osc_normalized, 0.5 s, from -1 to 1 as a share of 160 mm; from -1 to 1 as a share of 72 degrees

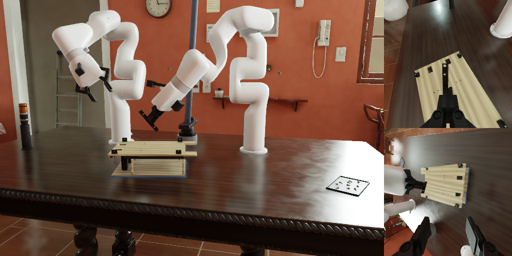R 399 -244 284, 1 57 -82, 26 -79 -55, 62. L 403 -32 198, 0 -66 -75, -98 17 -14, 0. Camera 1505 368 386, -96 -22 -19, -22 97 1

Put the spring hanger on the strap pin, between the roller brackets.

[-0.187, -0.735, -0.047, -0.121, 0.125, -0.223, -0.40, 0.040, -0.074, -0.118, 0.267, -0.210, -0.378, 1.00]
